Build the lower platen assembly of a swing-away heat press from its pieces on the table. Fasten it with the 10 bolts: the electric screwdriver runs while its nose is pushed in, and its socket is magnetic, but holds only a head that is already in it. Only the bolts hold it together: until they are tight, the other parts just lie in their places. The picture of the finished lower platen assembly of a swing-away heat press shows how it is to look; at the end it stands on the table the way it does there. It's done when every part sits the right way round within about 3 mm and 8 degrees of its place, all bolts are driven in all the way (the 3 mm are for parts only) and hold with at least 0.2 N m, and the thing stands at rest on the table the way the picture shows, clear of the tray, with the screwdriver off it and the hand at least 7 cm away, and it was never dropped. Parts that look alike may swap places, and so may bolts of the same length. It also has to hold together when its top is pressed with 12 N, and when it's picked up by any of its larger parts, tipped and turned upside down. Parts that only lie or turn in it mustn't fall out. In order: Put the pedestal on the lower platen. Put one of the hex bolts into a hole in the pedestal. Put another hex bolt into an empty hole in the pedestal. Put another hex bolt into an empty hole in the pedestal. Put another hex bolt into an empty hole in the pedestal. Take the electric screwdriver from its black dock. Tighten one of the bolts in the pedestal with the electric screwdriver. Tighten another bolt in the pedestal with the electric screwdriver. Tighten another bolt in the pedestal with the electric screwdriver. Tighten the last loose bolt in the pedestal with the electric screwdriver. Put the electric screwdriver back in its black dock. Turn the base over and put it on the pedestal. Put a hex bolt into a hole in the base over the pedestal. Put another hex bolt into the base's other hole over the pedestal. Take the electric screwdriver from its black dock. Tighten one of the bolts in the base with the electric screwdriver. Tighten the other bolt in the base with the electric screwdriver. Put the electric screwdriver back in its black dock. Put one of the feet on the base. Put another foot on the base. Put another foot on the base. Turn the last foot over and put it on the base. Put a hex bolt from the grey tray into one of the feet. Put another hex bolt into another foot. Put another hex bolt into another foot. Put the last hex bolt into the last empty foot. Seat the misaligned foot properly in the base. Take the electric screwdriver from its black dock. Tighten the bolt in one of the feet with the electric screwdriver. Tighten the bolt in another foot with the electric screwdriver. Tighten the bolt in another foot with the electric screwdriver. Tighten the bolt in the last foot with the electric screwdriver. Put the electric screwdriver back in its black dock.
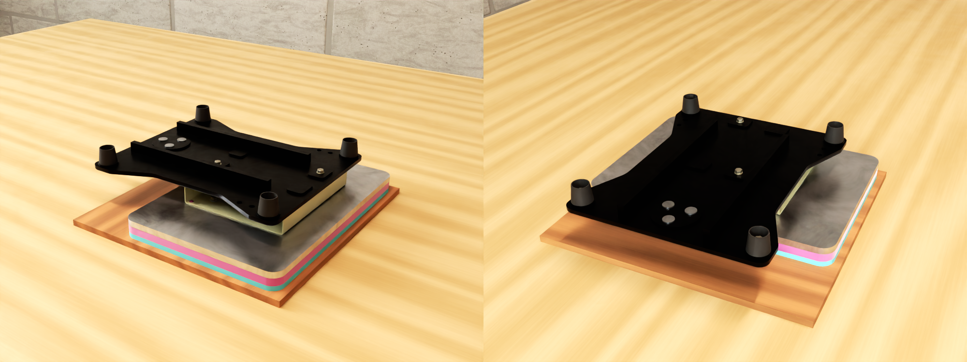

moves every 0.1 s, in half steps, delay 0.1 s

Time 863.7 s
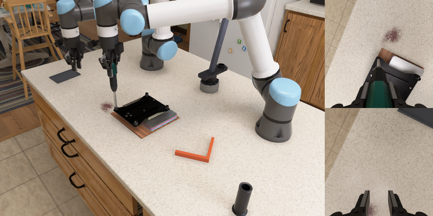C534 R399651554500600501533500594030 L452633506501600500538499593028

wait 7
L500502500
L500490500
L500476500
L500456500
L512446488
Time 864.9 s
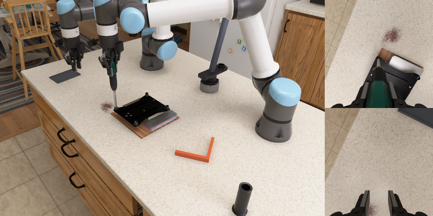C534 R399651554500600501533499594030 L452631506501600500538499592028

L532456468
L547472448
L556488437
L559498434
L556500442
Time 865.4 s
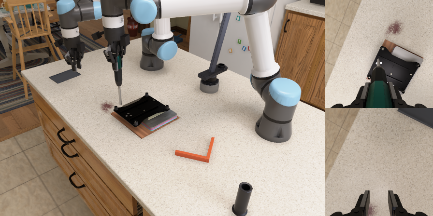C534 R399651554500600501533500594030 L460622496501600501538499592028

L549500449
L542500455
L531500464
L522500475
L514500482
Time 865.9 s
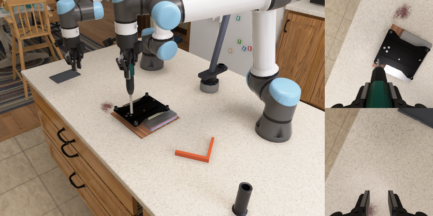C534 R399651554500600500533500594030 L473622482501600501538499592028

L508498492
hold
hold
hold
hold
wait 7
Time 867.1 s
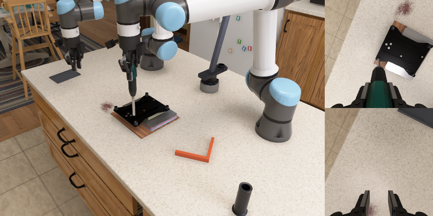C534 R399651554500600501533499594030 L475622480501600500538499592028

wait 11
L501500498
L509512495
L517524490
L521530487
L519526487
L512520492
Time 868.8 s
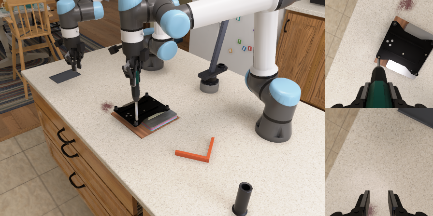C534 R399651554500600501533500594030 L478628478501600501538499592028

L503514497
L499510502
L497506503
hold
L497498501
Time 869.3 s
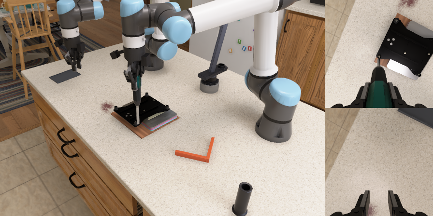C534 R399651554500600501533499594030 L479631477501600500538499592028

hold
hold
hold
hold
hold
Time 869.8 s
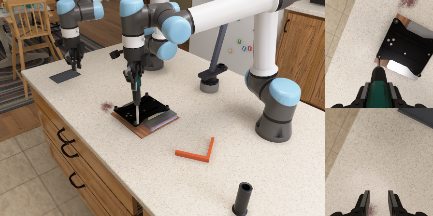C534 R399651554500600501533499594030 L478631478501600500538499592028

hold
hold
L499496502
L497486501
L495474502
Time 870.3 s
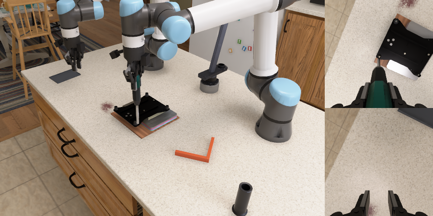C534 R399651554500600501533499594030 L478631478501600500538499592028

L490468509
L484468512
L484474511
L489480506
L494488504
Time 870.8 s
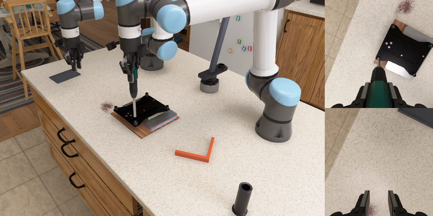C534 R399651554500600501533499594030 L475624480501600500538499592028

hold
L500498500
hold
hold
hold
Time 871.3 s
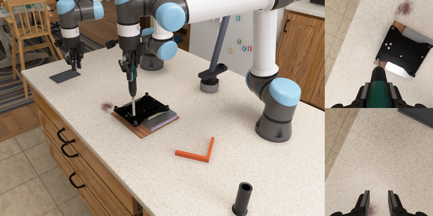C534 R399651554500600501533499594030 L475623480501600500538499592028

hold
hold
hold
hold
hold
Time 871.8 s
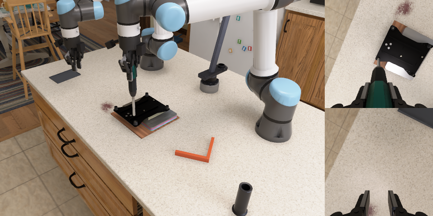C534 R399651554500600501533499594030 L475623480501600500538499592028

hold
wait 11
L497508503
L495522507
L494530508
L494526508
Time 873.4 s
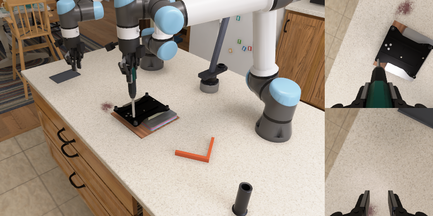C534 R399651554500600501533499594030 L474626481501600500538499592028

L498520505
L499514502
L500510500
L501506498
L501502498
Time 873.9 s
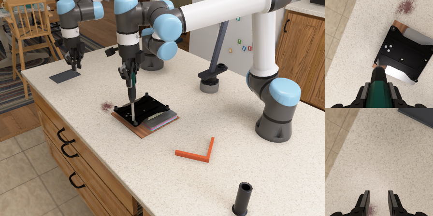C534 R399651554500600501533500594030 L473631482501600500538499592028

L501500498
L503498499
hold
hold
hold
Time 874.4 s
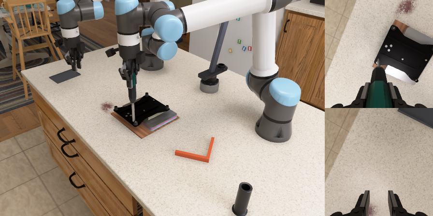C534 R399651554500600501533500594030 L474631482501600500538499592028

hold
hold
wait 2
L498488499
L497476501
L501468498
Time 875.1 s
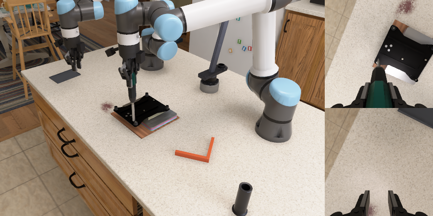C534 R399651554500600501533499594030 L474630482501600500538499592028

L505468493
L506470492
L505476493
L502486496
hold
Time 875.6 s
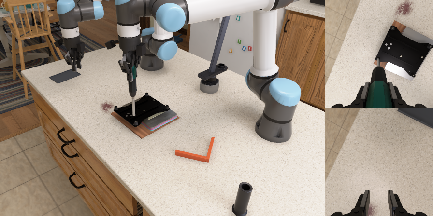C534 R399651554500600501533499594030 L475623480501600500538499592028

hold
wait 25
L503500499
L503504497
L503506497
L503508497
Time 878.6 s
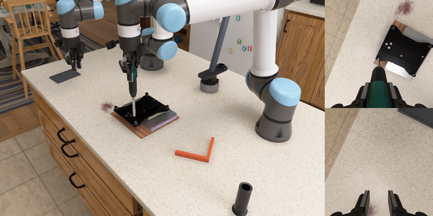C534 R399651554500600501533499594030 L475623480501600500538499592028

L503508497
L503508497
L503508499
L502508501
L500508500
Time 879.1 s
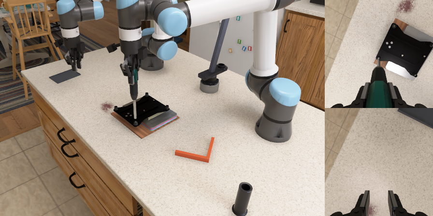C534 R399651554500600501533500594030 L476626479501600500538499592028

L500510500
L500510500
L500508500
L500508500
L500508500
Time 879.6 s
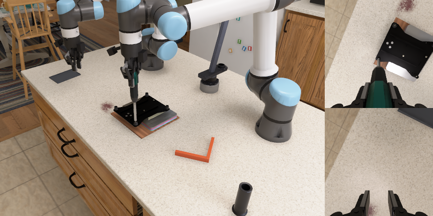C534 R399651554500600501533500594030 L476629479501600500538499592028

L500508500
L500506500
L500508500
L500510500
L500508500
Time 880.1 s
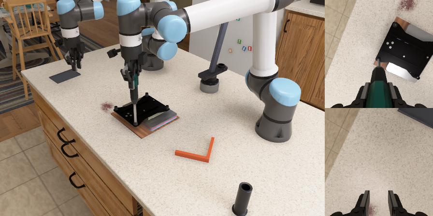C534 R399651554500600501533500594030 L476631479501600501538499592028

hold
L500508500
L500510500
hold
hold
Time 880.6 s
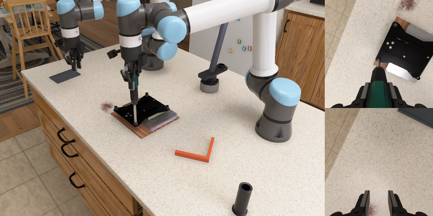C534 R399651554500600501533500594030 L476632479501600500538499592028

hold
L500508500
hold
hold
L500508500
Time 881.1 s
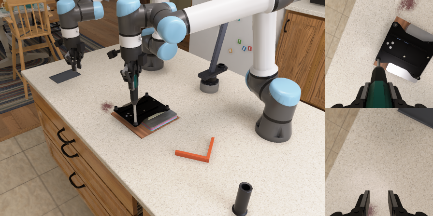C534 R399651554500600501533500594030 L476632479501600500538499592028

hold
hold
L502508501
hold
L500508500
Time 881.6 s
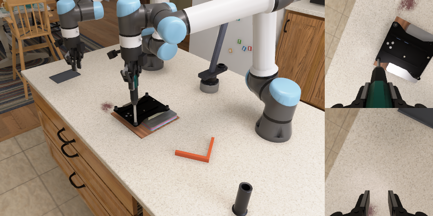C534 R399651554500600501533500594030 L476632479501600500538499592028

hold
hold
hold
L500508500
hold
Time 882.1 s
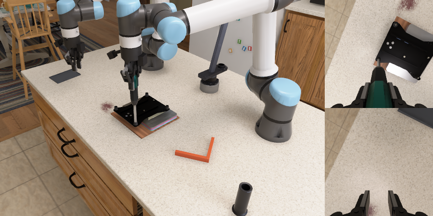C534 R399651554500600501533500594030 L476632479501600500538499592028

hold
L502508501
hold
L500508500
hold
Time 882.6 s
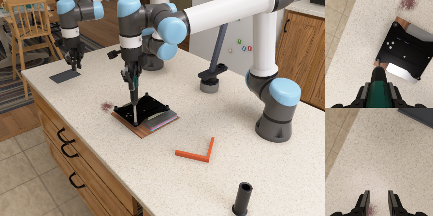C534 R399651554500600501533500594030 L476632479501600500538499592028

L500510500
hold
hold
hold
hold
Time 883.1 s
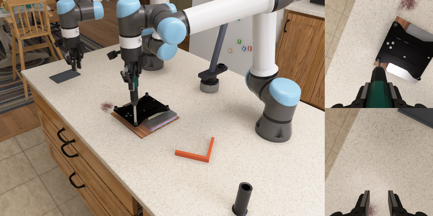C534 R399651554500600501533500594030 L476633479501600500538499592028

hold
hold
hold
L500510500
hold
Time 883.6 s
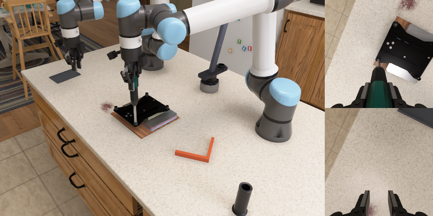C534 R399651554500600501533500594030 L476633479501600500538499592028

hold
hold
hold
hold
hold
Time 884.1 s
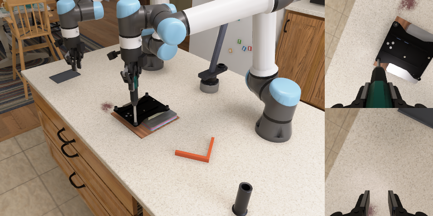C534 R399651554500600501533500594030 L476633479501600500538499592028

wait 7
L500498500
L500484500
L502460501
L502434501
L507412494
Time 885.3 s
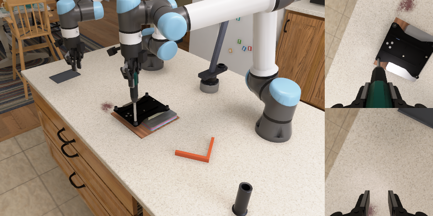C534 R399651554500600501533499594030 L476627480501600500538499592028

L513406486
L535426465
L562464440
L574492426
L576496422
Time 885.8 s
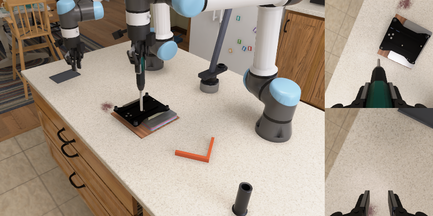C534 R399651554500600501533500594030 L486611470501600501538499592028

L575496424
L576496422
L578496423
L578498423
L578498423
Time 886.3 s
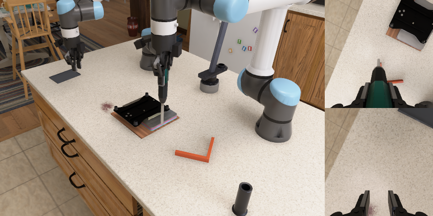C534 R399651554500600500533500594030 L506610448500600501538499592028

L578498421
L577498420
L578502421
L578502423
L580500424
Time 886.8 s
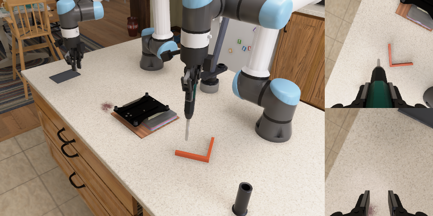C534 R399651554500600500533500594030 L527611427500600501538499592028

L578500423
L574500426
L572500427
L572498425
L574500421
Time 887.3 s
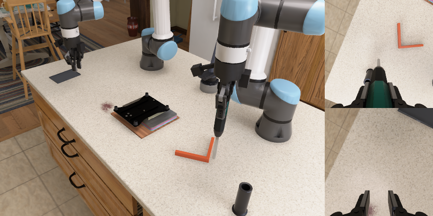C534 R399651554500600500533500594030 L547611406501600501538499592028

L573500423
L567512431
L558528443
L538546462
L519558482
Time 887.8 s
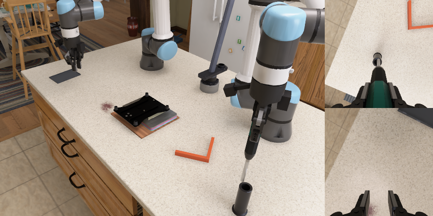C534 R399651554500600500533500594030 L564616388501600501538499592028

L505564493
L501566498
L501560503
L500556504
L498548504
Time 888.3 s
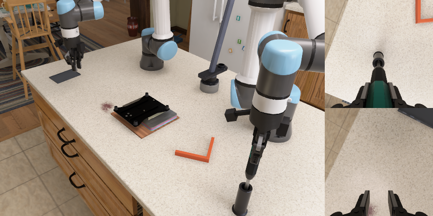C534 R399651554500600501533500594030 L566633386501600500538499592028

L499542502
L500534500
L500526500
L500518500
L500512500
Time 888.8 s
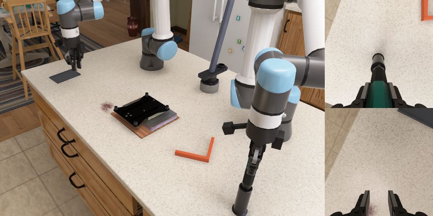C534 R399651554500600501533500594030 L566643387501600500538499592028

L500506500
hold
L502500501
hold
hold
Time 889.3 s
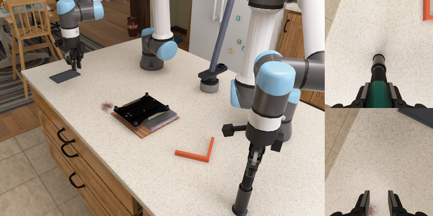C534 R399651554500600501533500594030 L566644387500600500538500592028

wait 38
L502502501501500498527
hold
hold
hold
hold
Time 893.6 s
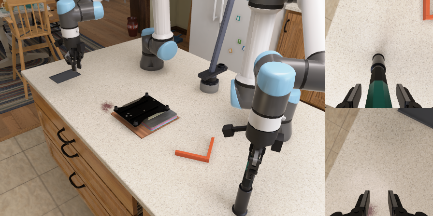C534 R399651554500600501533500594030 L566645387501600500538500592055

hold
L500496500
L500484500
L500470500
L500454500
L500442500
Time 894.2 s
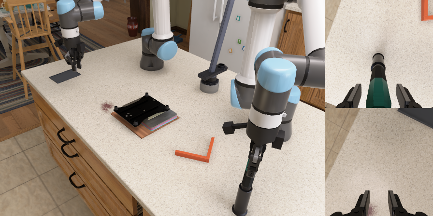C534 R399651554500600501533499594030 L566641387501600500538500592055

L500438500
L500438500
L500444500
L501450498
L501446498
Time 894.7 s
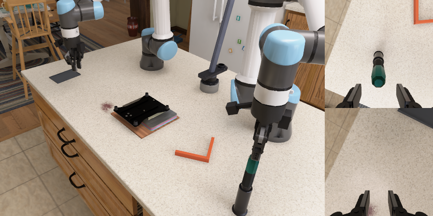C534 R399651554500600501533499594030 L566625387501600500538500592055

L498442499
L498452499
L498468499
L500486500
L500496500
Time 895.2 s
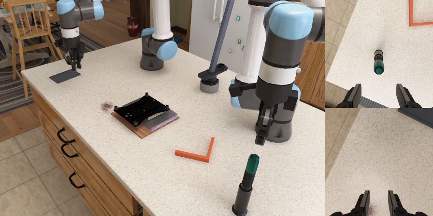C534 R399651554500600501533499594030 L566613387501600500538500592055

hold
L500500500
hold
hold
hold
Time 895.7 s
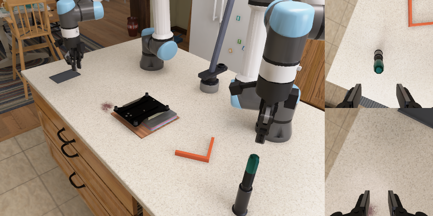C534 R399651554500600501533500594030 L566612387501600500538499592055

hold
hold
hold
hold
hold
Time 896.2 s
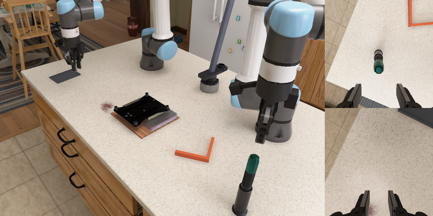C534 R399651554500600501533500594030 L566612387501600500538499592055

done
